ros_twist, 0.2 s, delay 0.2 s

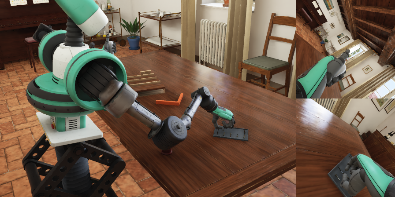R 625 -203 11, 5 -3 -100, 86 -51 6, 2, tips 18 35 107, 18 59 107, 7 43 74, -10 40 66, -21 39 60. L 502 617 283, 95 -17 26, -15 -98 -9, 0, tips 68 -95 79, 21 -36 79, 5 -30 68, -11 -28 65, -27 -35 71. Base. Camera -230 -1033 706, 44 79 -41, 86 -50 -4

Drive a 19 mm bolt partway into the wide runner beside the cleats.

right_twist: {linear: {x: 0.000, y: 0.000, z: 0.000}, angular: {x: 0.00, y: 0.00, z: 0.00}}
right_gripper: {position: 0.002}
right_thumb: {thumb_x: 0.000, thumb_y: 0.000, thumb_z: 0.000}
right_index: {index_x: 0.000, index_y: 0.000, index_z: 0.000}
right_middle: {middle_x: 0.000, middle_y: 0.000, middle_z: 0.000}
right_ring: {ring_x: 0.000, ring_y: 0.000, ring_z: 0.000}
right_little: {little_x: 0.000, little_y: 0.000, little_z: 0.000}
left_twist: {linear: {x: 0.004, y: -0.001, z: -0.006}, angular: {x: 0.00, y: 0.00, z: 0.00}}
left_gripper: {position: 0.000}
left_thumb: {thumb_x: 0.000, thumb_y: 0.000, thumb_z: 0.000}
left_index: {index_x: 0.000, index_y: 0.000, index_z: 0.000}
left_middle: {middle_x: 0.000, middle_y: 0.000, middle_z: 0.000}
left_ring: {ring_x: 0.000, ring_y: 0.000, ring_z: 0.000}
left_little: {little_x: 0.000, little_y: 0.000, little_z: 0.000}
cmd_vel: {linear: {x: 0.000, y: 0.000}, angular: {z: 0.00}}
